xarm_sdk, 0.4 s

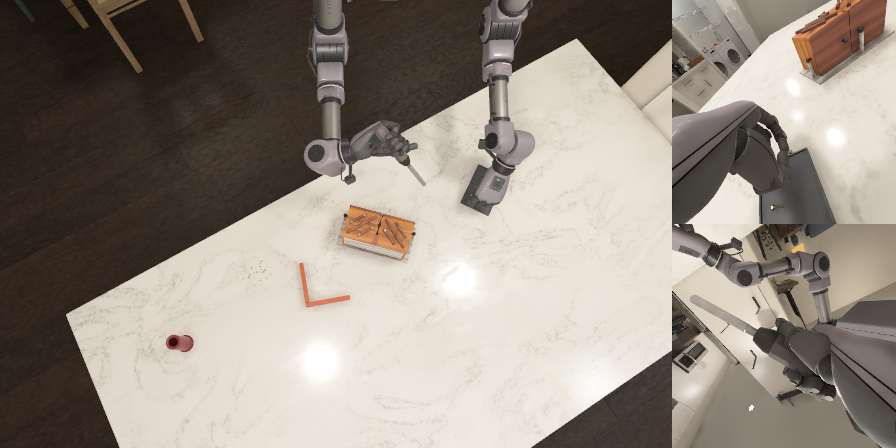R 371 -42 418, 55 69 47, -79 62 2, 0, tips 64 97 78, 20 33 76, 5 29 63, -10 28 60, -27 40 71. L 345 211 38, -2 -11 -99, -93 37 -2, 0, tips 16 -41 107, 21 -52 108, 5 -44 68, -12 -42 61, -27 -39 55. Base. Camera 820 -215 1358, -29 0 -96, 2 100 0
right.set_servo_cartesian([370.7, -42.1, 418.4, 2.4, 62.2, 53.9])
right.set_gripper_position(0)
right.move_thumb(63.7, 96.8, 78.4)
right.move_index(20.4, 32.6, 76.3)
right.move_middle(5.0, 29.0, 63.0)
right.move_ring(-10.4, 28.1, 59.5)
right.move_little(-27.3, 39.8, 71.1)
left.set_servo_cartesian([345.4, 210.6, 38.3, -178.7, -6.4, -112.1])
left.set_gripper_position(0)
left.move_thumb(16.0, -40.5, 107.1)
left.move_index(21.4, -52.4, 108.3)
left.move_middle(5.0, -44.0, 67.6)
left.move_ring(-11.6, -41.6, 60.6)
left.move_little(-27.4, -38.7, 55.1)
base.move(0.0, 0.0, 0.0)

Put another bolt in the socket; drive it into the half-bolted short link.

right.set_servo_cartesian([371.3, -41.9, 418.9, 2.5, 62.4, 54.0])
right.move_thumb(64.9, 95.2, 80.2)
right.move_index(20.5, 33.2, 71.9)
right.move_middle(5.0, 30.6, 59.2)
right.move_ring(-10.4, 29.9, 56.8)
right.move_little(-27.6, 40.3, 70.0)
left.set_servo_cartesian([380.1, 151.6, 94.1, -176.0, -29.6, -107.0])
left.set_gripper_position(2)
left.move_thumb(16.9, -43.3, 106.3)
left.move_index(21.4, -49.3, 107.0)
left.move_middle(5.0, -44.0, 68.5)
left.move_ring(-11.6, -41.6, 60.7)
